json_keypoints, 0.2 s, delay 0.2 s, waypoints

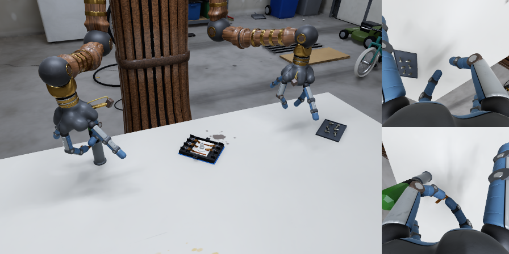R 513 -387 135, -4 14 -99, 68 -72 -13, 7, tips 0 -13 163, 139 0 163, -1 13 162, -142 0 161. L 487 430 130, 0 0 -100, 0 -100 0, 34, tips 0 27 179, 146 0 157, 0 -26 179, -145 0 158. Base. Camera 1364 -362 745, -77 30 -56, 36 93 1
{"right": {"points": [517.5, -404.5, 253.7, 503.7, -377.6, 136.8, 522.1, -397.0, 133.3], "thumb": [0.0, -13.3, 163.3], "index": [139.3, -0.1, 163.4], "middle": [-0.6, 13.2, 162.3], "ring": [-141.7, -0.1, 161.3]}, "left": {"points": [487.5, 430.2, 249.6, 487.3, 403.2, 129.6, 487.4, 457.0, 129.6], "thumb": [0.0, 26.9, 178.8], "index": [145.8, 0.1, 157.4], "middle": [0.0, -26.4, 178.9], "ring": [-145.5, -0.3, 157.8]}, "base": [0.0, 0.0, 0.000]}

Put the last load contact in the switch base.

{"right": {"points": [488.0, -428.7, 244.5, 476.6, -402.0, 127.5, 492.0, -420.5, 124.3], "thumb": [0.0, -12.6, 162.0], "index": [143.0, -0.1, 160.9], "middle": [0.1, 11.3, 161.3], "ring": [-139.9, -0.1, 162.1]}, "left": {"points": [487.6, 429.6, 249.9, 487.4, 402.5, 129.9, 487.5, 456.4, 129.8], "thumb": [0.0, 26.4, 178.7], "index": [146.1, 0.1, 157.1], "middle": [0.0, -26.4, 179.0], "ring": [-145.0, -0.4, 158.5]}, "base": [0.2, 0.5, -0.001]}
